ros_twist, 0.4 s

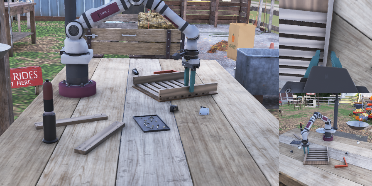R 504 -44 42, 0 0 -100, 45 -89 0, 30. Camera 271 -1607 475, 1 96 -28, 100 0 2

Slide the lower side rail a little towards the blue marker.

twist: {linear: {x: 0.000, y: 0.000, z: 0.000}, angular: {x: 0.00, y: 0.00, z: 0.00}}
gripper: {position: 0.000}
